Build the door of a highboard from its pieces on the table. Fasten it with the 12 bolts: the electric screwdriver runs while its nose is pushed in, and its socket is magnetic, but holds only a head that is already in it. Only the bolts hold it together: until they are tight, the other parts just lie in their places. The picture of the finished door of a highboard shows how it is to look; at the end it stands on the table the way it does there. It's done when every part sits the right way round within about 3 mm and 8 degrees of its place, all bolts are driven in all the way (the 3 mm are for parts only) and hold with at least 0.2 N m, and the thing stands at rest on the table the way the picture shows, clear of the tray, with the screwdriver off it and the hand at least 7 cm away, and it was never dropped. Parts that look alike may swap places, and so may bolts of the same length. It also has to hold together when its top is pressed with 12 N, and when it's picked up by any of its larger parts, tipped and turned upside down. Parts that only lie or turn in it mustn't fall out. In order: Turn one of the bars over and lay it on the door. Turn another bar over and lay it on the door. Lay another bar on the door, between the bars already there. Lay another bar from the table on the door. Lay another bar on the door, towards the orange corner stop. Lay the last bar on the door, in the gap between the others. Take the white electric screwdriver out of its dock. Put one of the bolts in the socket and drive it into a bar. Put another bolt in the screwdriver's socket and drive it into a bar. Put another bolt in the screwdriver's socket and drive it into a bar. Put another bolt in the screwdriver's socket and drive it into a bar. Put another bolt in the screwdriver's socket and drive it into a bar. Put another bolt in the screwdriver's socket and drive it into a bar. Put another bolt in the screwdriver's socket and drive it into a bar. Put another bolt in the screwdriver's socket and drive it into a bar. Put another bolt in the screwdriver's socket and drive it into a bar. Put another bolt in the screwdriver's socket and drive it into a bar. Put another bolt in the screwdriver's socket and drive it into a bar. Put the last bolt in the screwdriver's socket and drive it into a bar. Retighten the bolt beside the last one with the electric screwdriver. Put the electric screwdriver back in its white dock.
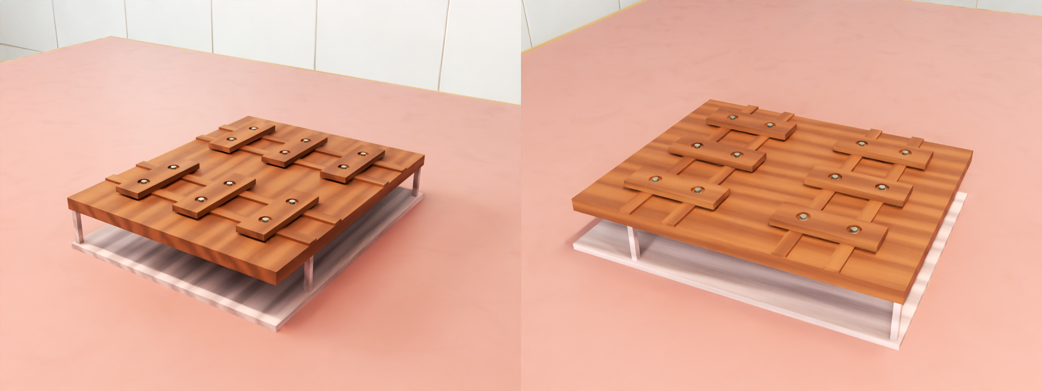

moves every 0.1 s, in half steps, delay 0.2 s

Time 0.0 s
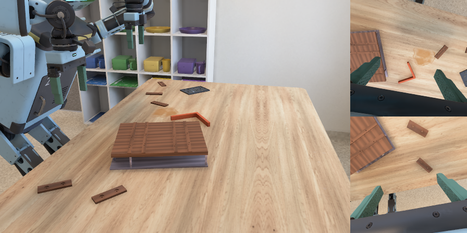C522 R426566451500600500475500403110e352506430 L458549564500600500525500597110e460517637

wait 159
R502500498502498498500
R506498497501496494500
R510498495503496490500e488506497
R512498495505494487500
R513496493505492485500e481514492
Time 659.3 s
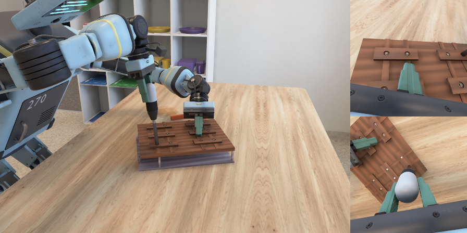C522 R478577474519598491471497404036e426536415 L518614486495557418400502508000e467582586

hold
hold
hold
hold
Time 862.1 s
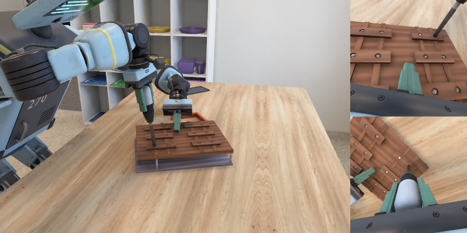C522 R477581468514599501457507410036e422540407 L499615497495555416400503508000e461583607

R499492472
hold
hold
hold
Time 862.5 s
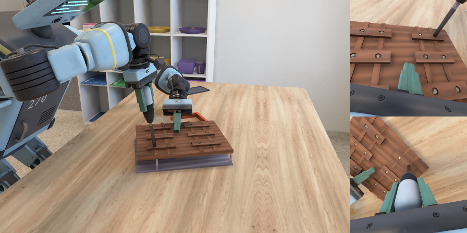C522 R477581468514599501457507410036e422540407 L499615497495555416400503508000e461583607

hold
hold
hold
hold
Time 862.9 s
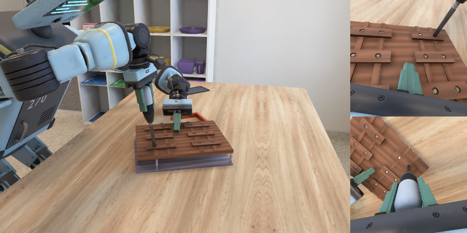C522 R477581468514599501457507410036e422540407 L499615497495555416400503508000e461583607

hold
R501492474504502504500
hold
R503492472
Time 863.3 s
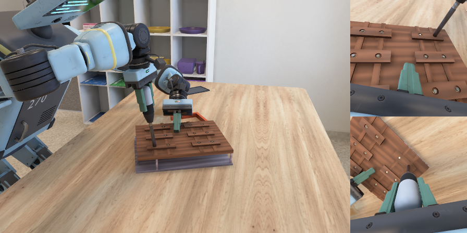C522 R477581468514599501457507410036e422540407 L499615497495555416400503508000e461583607

hold
R504492478506502503500
R506492477
R506492477507502505500
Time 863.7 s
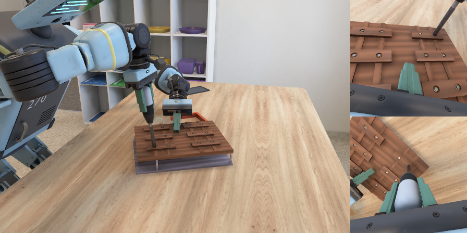C522 R477581467513599501457507410036e422540407 L499615497495555417400503508000e461583607

hold
R506492477
hold
hold
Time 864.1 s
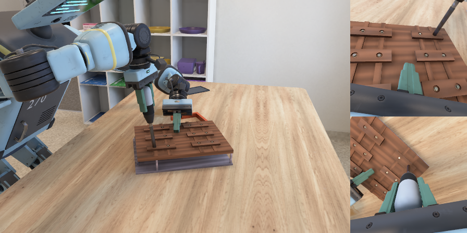C522 R477581467513599501457506410036e422540407 L499615497495555417400503508000e461583607

hold
hold
hold
hold
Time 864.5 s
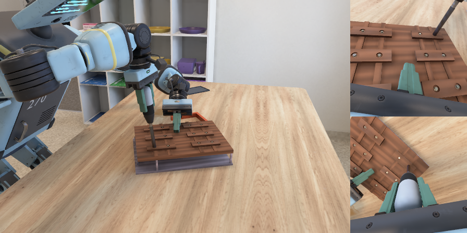C522 R477581467513599501457506410036e422540407 L499615497495555417400503508000e461583607

hold
hold
R506492477
R508492477
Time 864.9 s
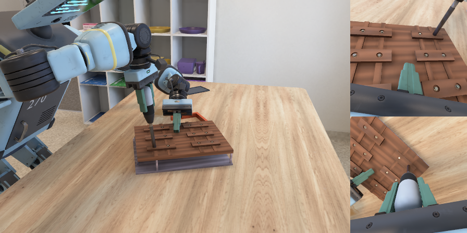C522 R477581467513599501457506410036e422540407 L499615497495555417400503508000e461583607

hold
R510492477507502505500
hold
R510494479
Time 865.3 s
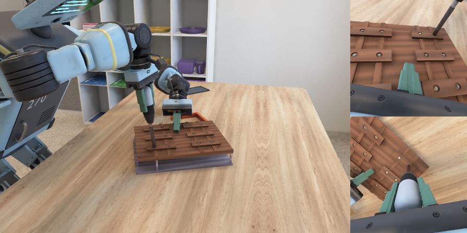C522 R477581466512599501457506410036e422540407 L499615497495555417400503508000e461583607

R511494485
hold
hold
hold
